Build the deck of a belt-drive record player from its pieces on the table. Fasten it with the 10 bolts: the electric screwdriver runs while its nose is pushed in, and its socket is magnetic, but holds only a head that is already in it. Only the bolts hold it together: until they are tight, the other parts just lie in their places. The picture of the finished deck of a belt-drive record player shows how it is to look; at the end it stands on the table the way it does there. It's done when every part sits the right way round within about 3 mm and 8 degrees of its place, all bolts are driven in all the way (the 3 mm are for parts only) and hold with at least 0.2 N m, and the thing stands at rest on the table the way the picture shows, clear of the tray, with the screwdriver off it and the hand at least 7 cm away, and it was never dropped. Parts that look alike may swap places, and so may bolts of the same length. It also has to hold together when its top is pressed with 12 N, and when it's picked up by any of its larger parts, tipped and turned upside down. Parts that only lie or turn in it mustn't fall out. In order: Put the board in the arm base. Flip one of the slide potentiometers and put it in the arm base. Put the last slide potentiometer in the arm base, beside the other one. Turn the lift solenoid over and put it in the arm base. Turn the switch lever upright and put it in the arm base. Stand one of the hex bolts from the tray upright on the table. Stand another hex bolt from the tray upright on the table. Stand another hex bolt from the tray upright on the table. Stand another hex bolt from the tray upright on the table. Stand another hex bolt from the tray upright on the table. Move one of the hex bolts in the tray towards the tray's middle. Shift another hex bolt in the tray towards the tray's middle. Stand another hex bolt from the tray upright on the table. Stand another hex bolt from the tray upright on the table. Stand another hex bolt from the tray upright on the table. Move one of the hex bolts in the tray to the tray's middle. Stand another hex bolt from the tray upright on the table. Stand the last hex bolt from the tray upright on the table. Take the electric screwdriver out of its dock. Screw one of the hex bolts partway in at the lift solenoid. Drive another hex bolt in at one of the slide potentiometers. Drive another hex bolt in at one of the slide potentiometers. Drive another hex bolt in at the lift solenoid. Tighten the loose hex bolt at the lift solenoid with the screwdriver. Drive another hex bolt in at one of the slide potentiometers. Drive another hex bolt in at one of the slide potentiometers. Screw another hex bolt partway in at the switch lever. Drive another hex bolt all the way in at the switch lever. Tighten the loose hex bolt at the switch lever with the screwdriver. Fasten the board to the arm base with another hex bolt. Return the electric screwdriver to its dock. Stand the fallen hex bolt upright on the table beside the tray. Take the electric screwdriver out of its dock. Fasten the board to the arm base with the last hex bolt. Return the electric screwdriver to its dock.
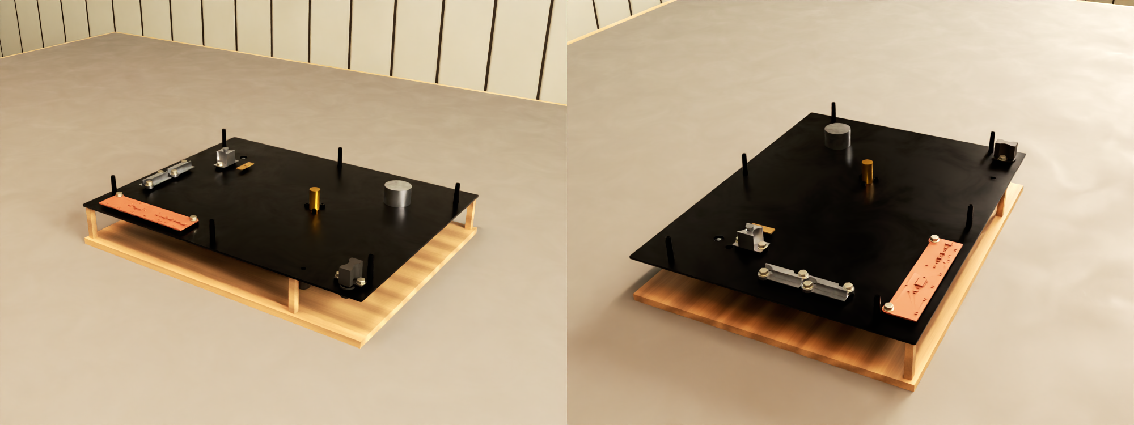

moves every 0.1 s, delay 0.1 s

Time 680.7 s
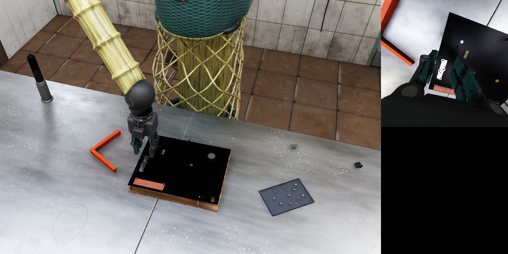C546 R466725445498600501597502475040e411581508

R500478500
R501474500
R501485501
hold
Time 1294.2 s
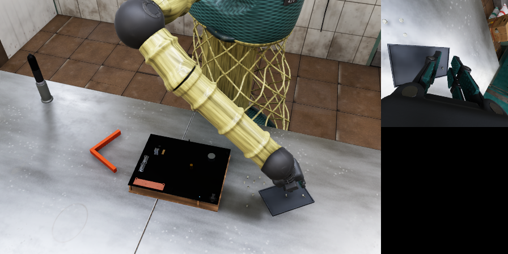C546 R582730414545583533586450508026e474608440

R503498500487496486500
R503499501487497487503
R504499501486497487500
R504499500485497488503
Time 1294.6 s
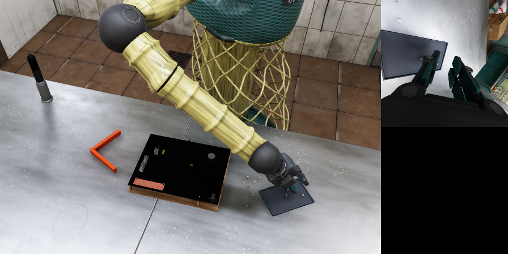C546 R584730414559578520574437524031e462614445

R503499500485498489500
R503499501484499489503
R503500501483500490500
R504500501483500491503
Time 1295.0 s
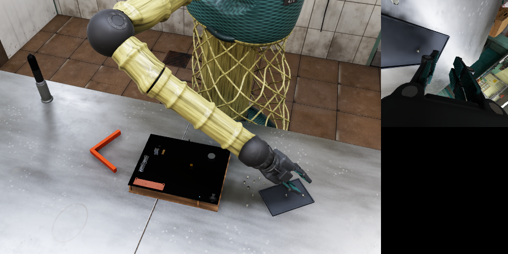C546 R585729414571570504563434541037e454621450

R504500501482501493500
R503501501482502494503
R505500501482502495500
R504501501482502496500e524472485
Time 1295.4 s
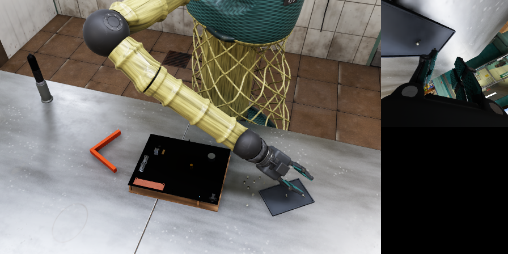C546 R587730414577562486557441557042e450622453

R504501500481503498500e532468482
R503502500481504499500
R502502499481505501500
R503501500482505502500
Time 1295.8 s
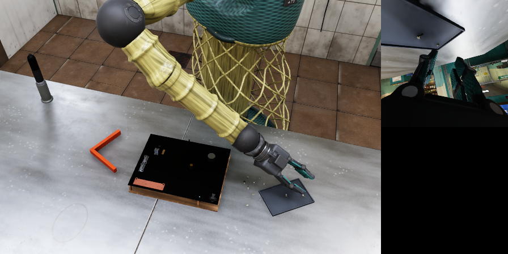C546 R588730414578552466558457569042e462611446

R503503500482506503500
R502503501482506504500
R502504500483507505500
R503505500484507505500
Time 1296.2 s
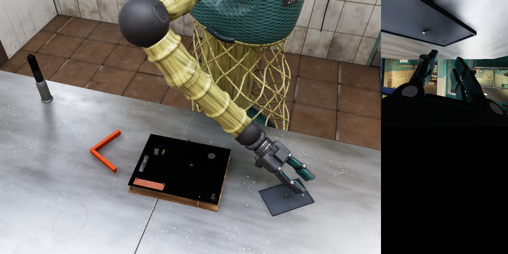C546 R589731414572545447566479573042e476606439

R503506501487506505500
R502506501490504505500
R502505501493503504500
R501505500496503503500
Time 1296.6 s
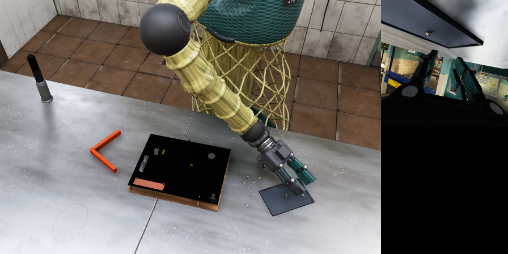C546 R589733414565539435572497570042e488609434

R501503501498502501500
hold
hold
hold
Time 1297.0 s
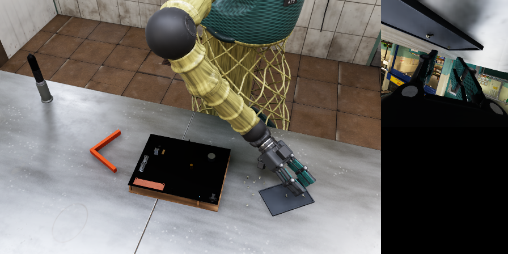C546 R589734414563538432573500568042e492610433

R501500500
hold
hold
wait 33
R500500500500500500472
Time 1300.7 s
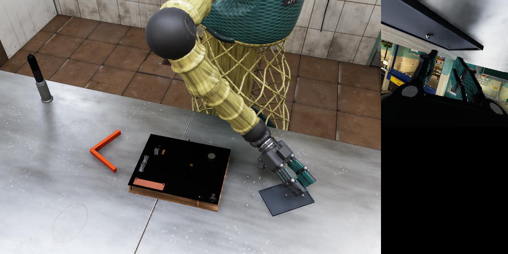C546 R590734414563538433573500568042e492610433

R501501500498500499500
R502503499497500498500
R502504498497500497500
R502503498496501496500
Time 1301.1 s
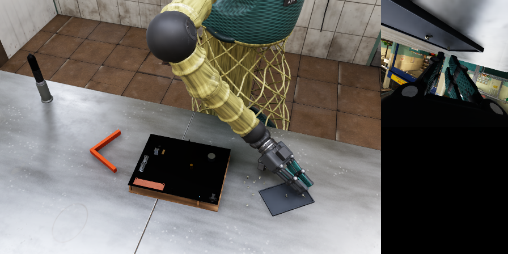C546 R590735413564535432573500568013e492612432

R502504499496501497500
R502504499497500497500
R502503498
R501504499
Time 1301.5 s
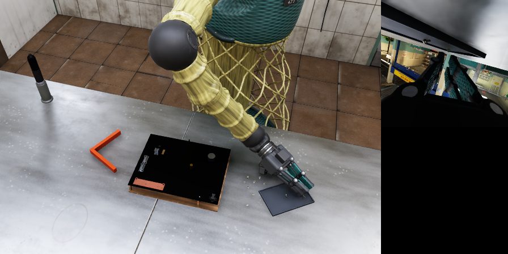C546 R591737412565529430574500568014e493617432

R501503500
R501503500
R501503500
R500503501
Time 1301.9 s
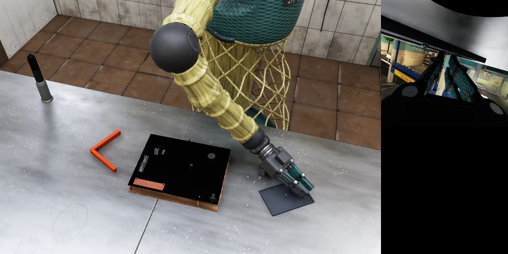C546 R591738412565529430573500568014e494619432

R500502501
R500501500
R500501500
R500502500
R500500500
hold
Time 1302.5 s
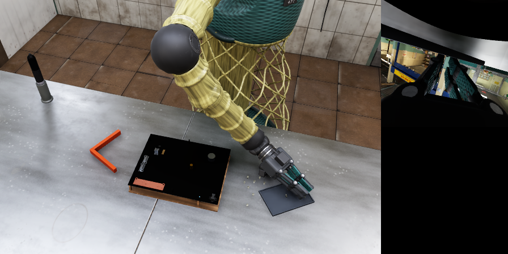C546 R591739412565528430573500568014e494620431

hold
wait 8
R500499500
R500499501500500500495
hold
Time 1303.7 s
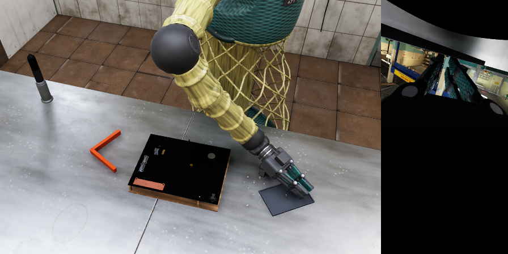C546 R591739412565529430573500568014e494620431

hold
R501500500499500500497
hold
hold
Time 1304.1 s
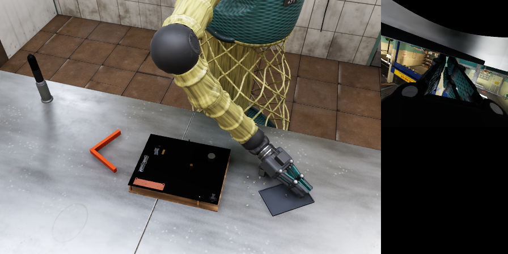C546 R591739412565528430573500568006e494620431

hold
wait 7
R500499500500500500505
hold
hold
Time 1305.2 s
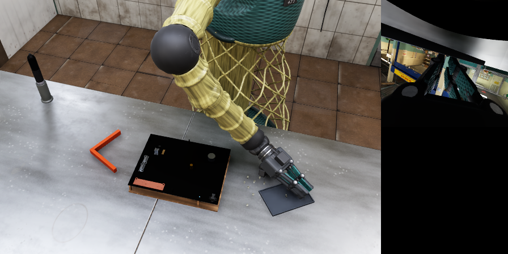C546 R591739412565528429573500568011e494620431

hold
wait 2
R500500500500500500497
hold
hold
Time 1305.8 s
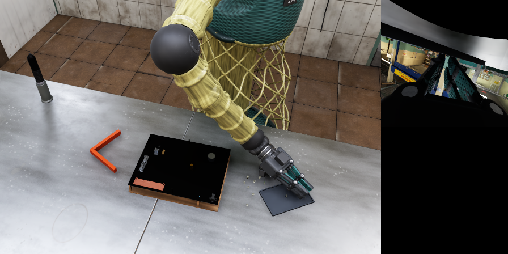C546 R591739412565528429573500568007e494620431

R501500501
hold
hold
hold
R500500500
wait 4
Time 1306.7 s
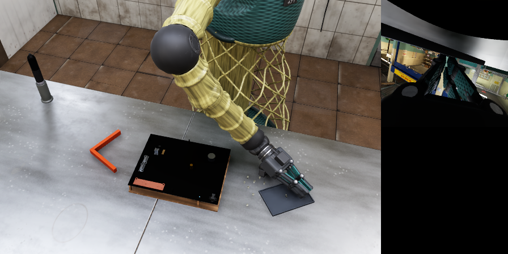C546 R591739412565528429573500568007e494620431

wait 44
R500498500
R500496500
R501493500
R500489501
R499485500502499500500
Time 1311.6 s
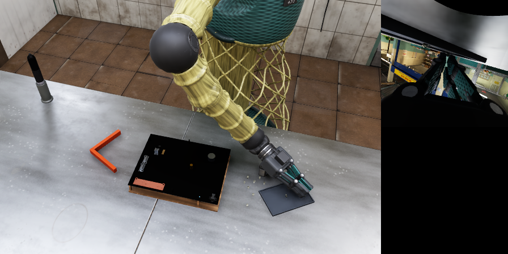C546 R591737412565528429573500568007e493619432

R498483499504497500500
R495483497507495500500
R491484495511493500500
R488487494515492501500
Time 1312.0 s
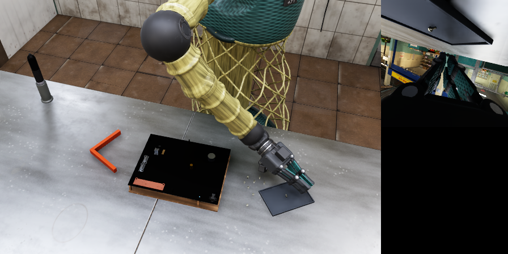C546 R590731411568532434571496571007e487611434

R486491494516491503500
R486493495516492504500
R486495495517493505500
R486497494517494506500
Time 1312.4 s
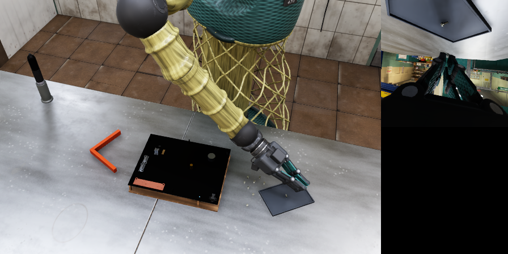C546 R584727409574547451562482576007e475600441

R486498493516495508500
R486499493516497510500
R486499493515498511500
R487500494515499511500
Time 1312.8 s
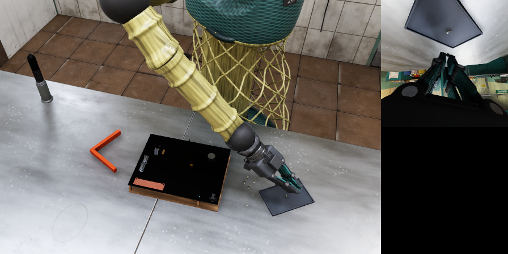C546 R578726407570564469560470574007e466594447

R487501494514500512500
R487502494513501513500
R487503494512501514500
R488503494511503515500
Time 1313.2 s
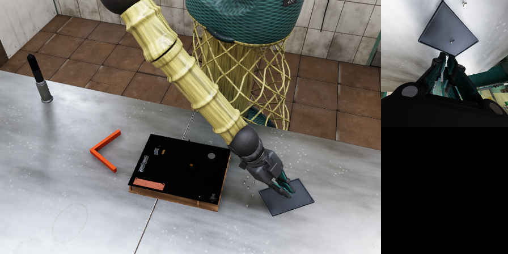C546 R572727404558580485565465568007e467590448

R488503494510504516500e546470490
R488505494509505516500
R488506494508506516500e553474490
R487506494507506517500
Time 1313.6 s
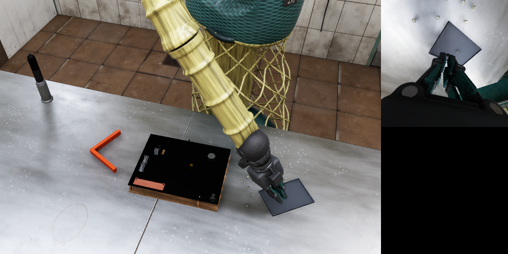C546 R566728402539592495575471559007e482579444

R487507494506507517500
R488509494505507516500
R489511495504507516500
R491512496503507514500e546499494
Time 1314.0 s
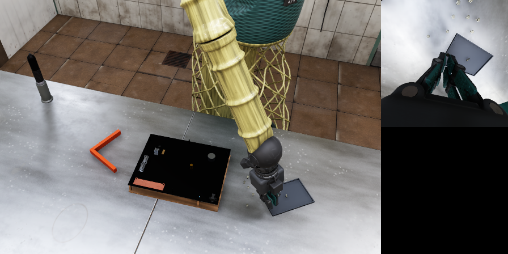C546 R560731399517599502586484548007e504572441

R494511497502505511500
R495512499501504508500e524506495
R497512498500502505500
R499509499500501503500
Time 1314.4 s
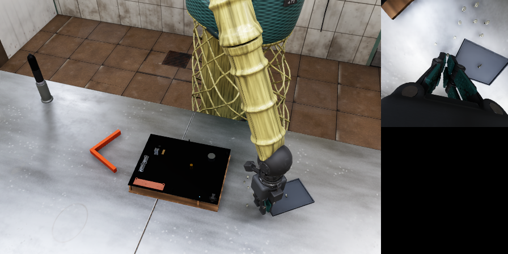C546 R556736398501600505591497541007e518573439

hold
R500500500
hold
hold
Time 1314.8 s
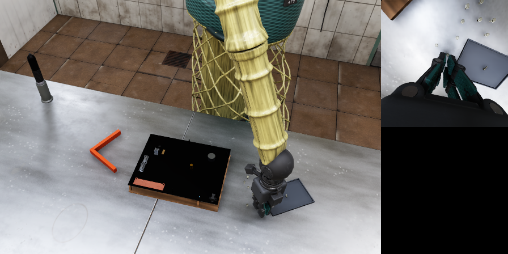C546 R556739397498600505592499540007e521574438

hold
hold
hold
R501500501
R501503501
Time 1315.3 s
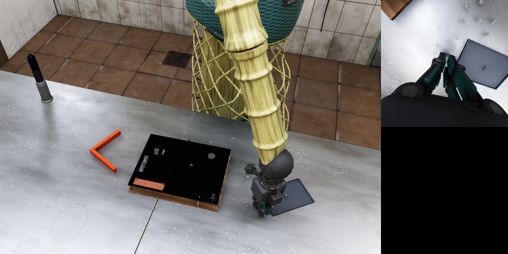C546 R556739397499600505592499540007e521574437

R500505500
R500505500
R500503501
R500498501
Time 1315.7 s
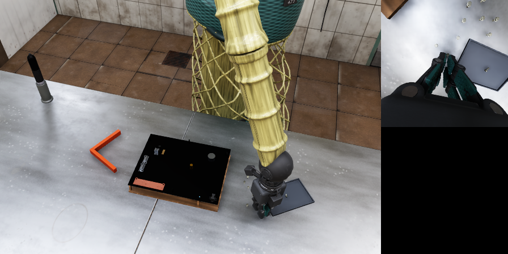C546 R556741397499600505592499540007e522576437

hold
hold
hold
hold
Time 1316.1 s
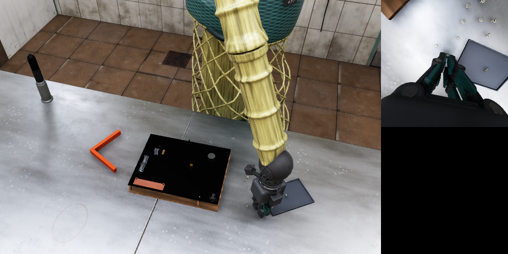C546 R556740398499600505592499540007e522575437

hold
R501499500
hold
hold
R500501501
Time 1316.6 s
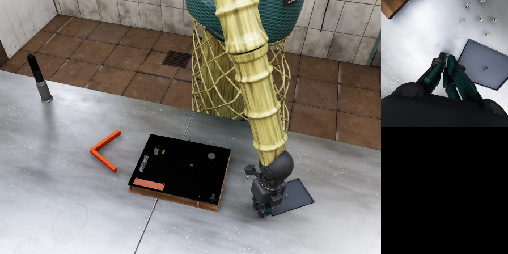C546 R556740397499600505592499540007e522575437

R500502501
hold
R500501500
R500501500
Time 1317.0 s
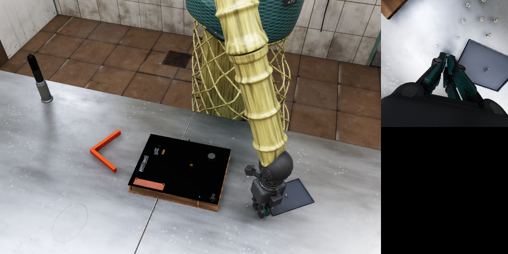C546 R556741398499600505592499540007e522576437

hold
R500501500
hold
hold
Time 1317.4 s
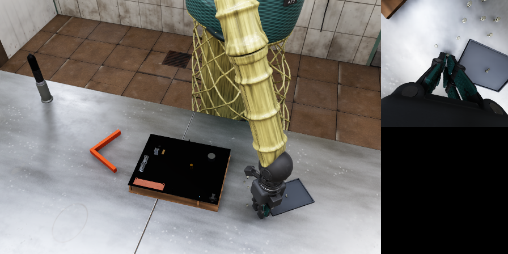C546 R556741397499600505592499540007e522576437

hold
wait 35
R501499501500501500506
hold
R500500501
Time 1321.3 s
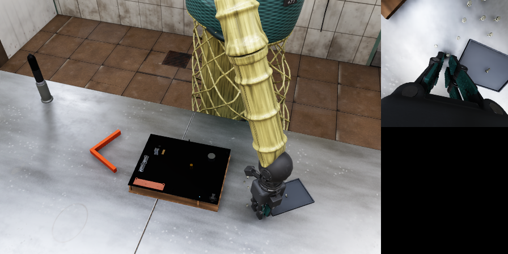C546 R556741398499600505592499539012e522577437

hold
R500499500
R501497500
R501495500
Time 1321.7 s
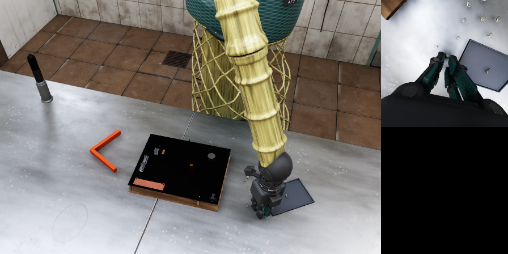C546 R556741397499600505592499539013e522576437

R501494500
R500492500
R500490501
R500489501499498499504
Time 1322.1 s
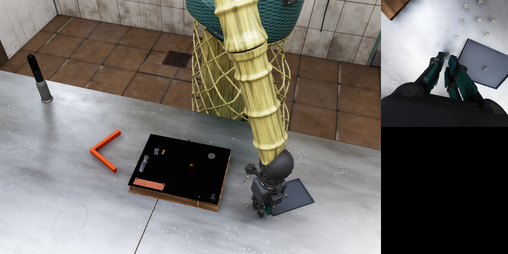C546 R556739397499600505592499539013e521575437

R501490501498495499500
R503492502496492498500
R505494502495488497500
R505494501494485496500
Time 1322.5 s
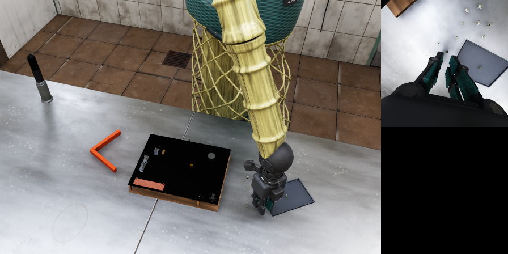C546 R557735398501600501588499547017e520571439

R505495501493483496500
R506496502493483495503
R506496502494483494500
R506496501494483494505e483499502
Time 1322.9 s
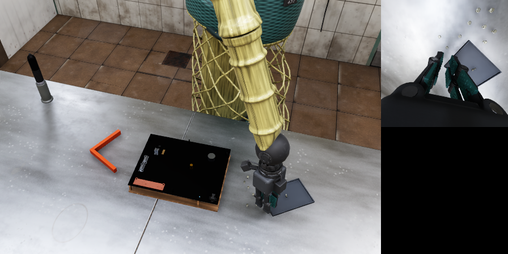C546 R559733398508599492574499568021e517568441

R505497501495483494500
R506497502495483493500
R506498503495483493500
R506498503496483493504e459515502
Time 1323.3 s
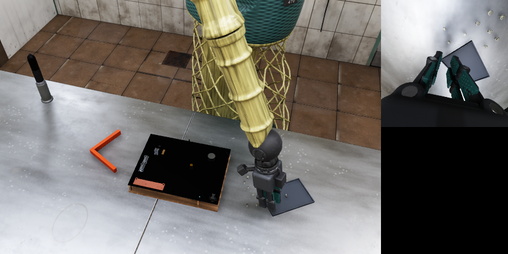C546 R562732399520597488554499584022e507569442

R505498502497484492500
R506498502497484492500
R505499502497483492500
R506500503498483492504
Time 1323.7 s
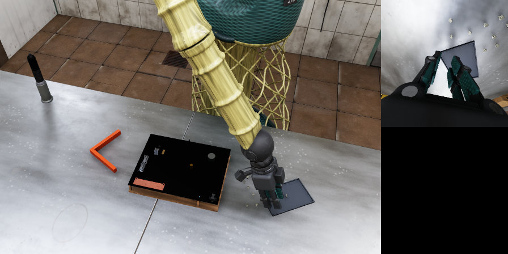C546 R564731400533594490532499595026e487578443

R505499503499483491500
R505498503499483491500
R505498503499483491500
R506499503500483491504
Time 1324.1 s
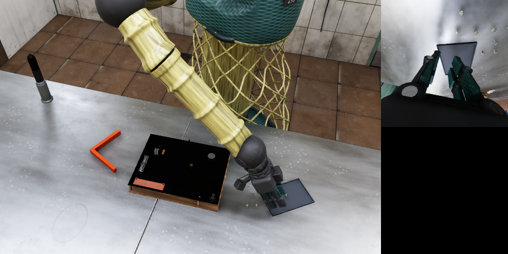C546 R566731400546589498506499600030e464598447

R506499503501483491500
R506499503501483491500
R506499503501484491500
R507499503502484491504
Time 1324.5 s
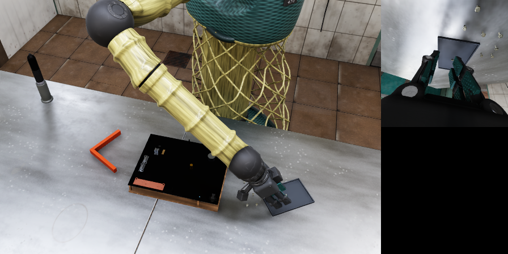C546 R569731402555583512481499598034e454614450

R506500503503483492500
R506500503503483492500
R506500503503483492500
R505500504504483492504
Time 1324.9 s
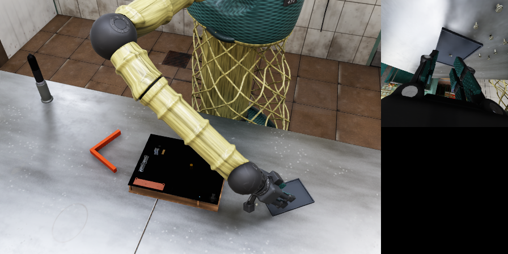C546 R571730403560575529457499590038e455623449

R506499504505483493500
R506500504505483493500
R506500503505483494500
R505500503505483494500
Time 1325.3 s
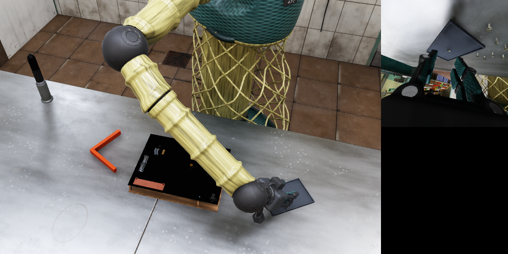C546 R573731404557566549436499577042e462629445

R506500503506483494500
R505502503507483495500
R505502503507483496500e529519488
R505502503507483496500
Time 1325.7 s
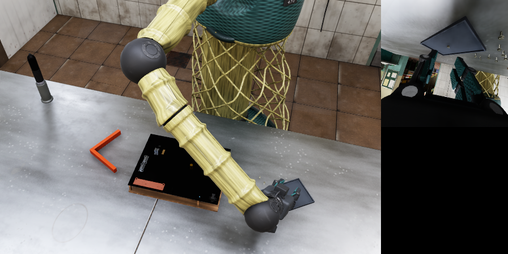C546 R575731405548556568418499558042e474634439

R504502504507483496500
R505501503507483497500
R505503503507484498500
R505503502506486498500
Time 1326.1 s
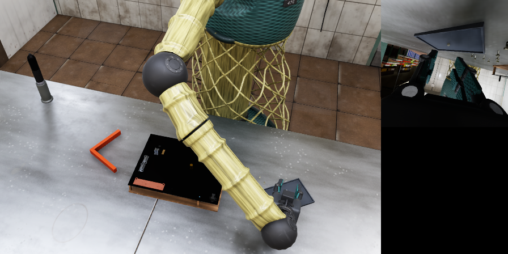C546 R577732406532546583407500536042e487641434

R503504502505488499500
R502503502504491500500
R502504502503494500500
R502504502502496500500
